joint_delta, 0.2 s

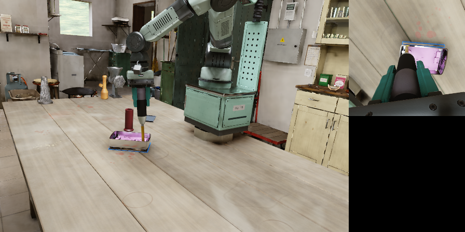R joints -48 51 -63 118 61 58 63, 407 0 193, -5 8 -100, 92 -39 -8, 36. Camera 884 850 420, -58 -77 -27, -81 58 8

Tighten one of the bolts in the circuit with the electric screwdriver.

R500502503503506494497464
